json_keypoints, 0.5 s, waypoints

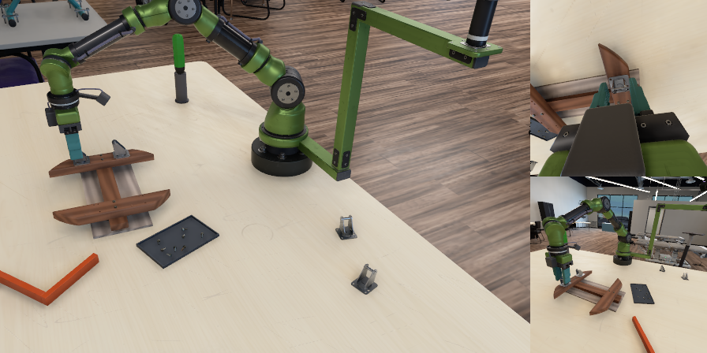R 508 -151 78, -1 -2 -100, -8 -100 2, 38. Camera 602 977 674, -42 -74 -54, -88 47 3
{"arm": {"points": [509.0, -148.8, 198.3, 510.2, -121.9, 77.8, 505.6, -180.0, 78.8]}}

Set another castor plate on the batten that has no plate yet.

{"arm": {"points": [508.7, -148.7, 207.8, 510.1, -121.9, 87.3, 505.4, -180.0, 88.4]}}
